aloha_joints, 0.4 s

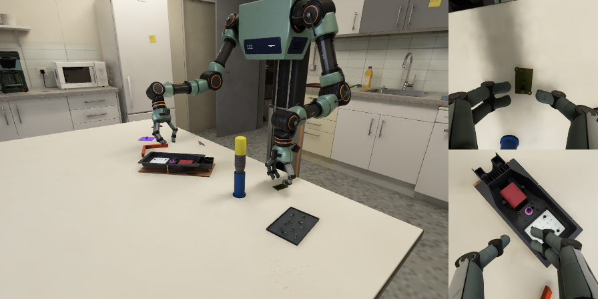R joints 26 1 64 27 -88 -5, 566 -145 867, 4 44 -90, 100 5 7, 33, tips 0 -31 145, 12 20 146, -12 20 146. L joints -10 19 95 18 -86 -99, 356 343 788, -2 -1 -100, 19 98 -1, 35, tips 0 27 130, 12 -25 131, -12 -25 131. Torso joints 834. Base. Camera 1036 856 1221, -59 -73 -35, -78 63 0
[-0.179, 0.330, 1.667, 0.320, -1.493, -1.733, 0.28, 0.000, 0.027, 0.130, 0.012, -0.025, 0.131, -0.012, -0.025, 0.131, 0.457, 0.021, 1.114, 0.470, -1.531, -0.091, 0.26, 0.000, -0.031, 0.145, 0.012, 0.020, 0.146, -0.012, 0.020, 0.146, 0.834, 0.000, 0.000, 0.000]

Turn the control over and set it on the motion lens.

[-0.178, 0.330, 1.666, 0.319, -1.495, -1.734, 0.28, 0.000, 0.026, 0.130, 0.012, -0.025, 0.131, -0.012, -0.025, 0.130, 0.450, 0.042, 1.112, 0.638, -1.513, -0.393, 0.10, 0.000, -0.016, 0.143, 0.012, 0.010, 0.145, -0.012, 0.010, 0.145, 0.834, 0.000, 0.000, 0.000]
